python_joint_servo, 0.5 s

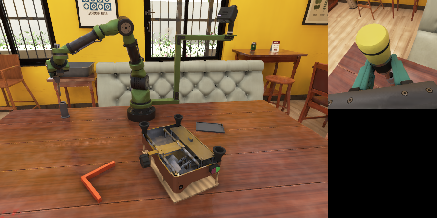R joints 22 17 -55 108 -65 63 -96, -16 -444 265, -68 -45 -58, -54 84 -2, 37. Camera 1075 -6 535, -90 12 -42, 13 99 1
arm.servo_j([0.386, 0.293, -0.964, 1.879, -1.143, 1.101, -1.678])
arm.gripper.move(0.037)

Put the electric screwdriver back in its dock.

arm.servo_j([0.463, 0.381, -0.946, 1.891, -1.098, 1.033, -1.630])
arm.gripper.move(0.028)
